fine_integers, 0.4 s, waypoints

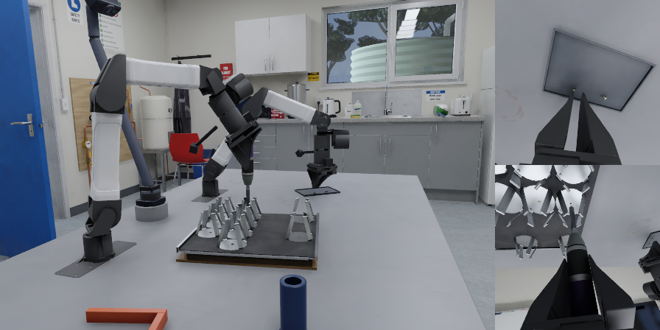R 320 -13 179, 49 24 -84, -44 90 0, 33. L 443 410 33, 0 -1 -100, 75 66 -1, 12. Camera 672 -941 344, -34 93 -16, 94 34 -3
31982,-1300,17892,-5831,25108,1747,3290,44270,41037,3337,12873,28609,-118,1219

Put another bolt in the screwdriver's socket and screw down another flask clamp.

32088,-1274,17456,-5830,25117,1744,2290,44271,41037,3337,12866,28618,-127,1219
